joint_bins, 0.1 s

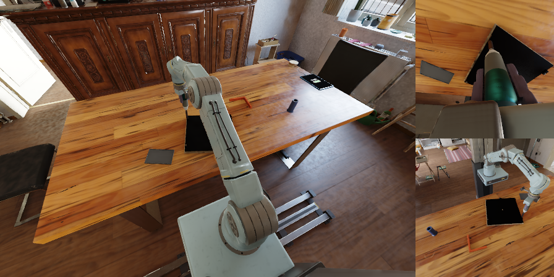R joints 2 59 8 47 -33 88 -44, 750 8 188, 1 0 -100, 37 -93 0, 35. Torso joints 501. Base. Camera 11 155 724, 59 -25 -77, -39 -92 0

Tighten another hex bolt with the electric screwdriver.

128 128 128 128 128 128 128 92 128 128 128 128
